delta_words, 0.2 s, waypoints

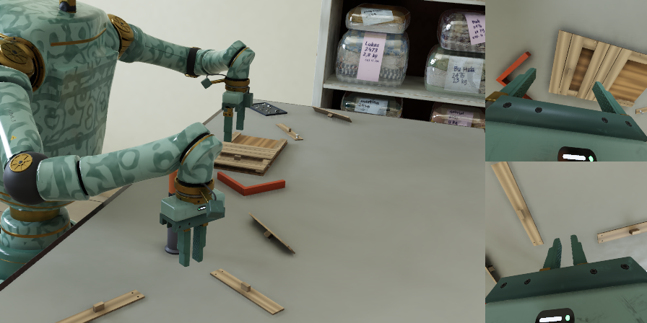R -60 567 1031, -1 100 1, -75 0 -66, 20. L 8 537 1707, 0 100 0, 27 0 96, 110. Base. Camera 643, 2 34 94, 100 -6 0

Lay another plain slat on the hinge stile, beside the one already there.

R right 53 down 7 away 6 tipnear 1 tipright 1 L right 0 tipaway 0 B500500500
